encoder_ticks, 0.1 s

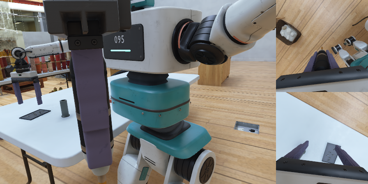R joints 79 99 -86 83 -87 84 -50, 304 -647 118, -1 1 -100, 56 -83 -1, 117. L joints 133 59 -113 109 -65 97 22, 399 290 297, 0 0 -100, -42 -91 0, 37. Torso joints 336. Base. Camera 487 468 409, -63 -73 -26, -75 66 -5
2952,3172,1074,2996,1056,3009,1481,117,3556,2715,762,3289,1304,3148,2303,37,336,0,0,2048

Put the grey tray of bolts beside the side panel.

2937,3157,1079,2877,1064,3000,1408,117,3557,2714,763,3288,1305,3149,2303,10,336,0,0,2048
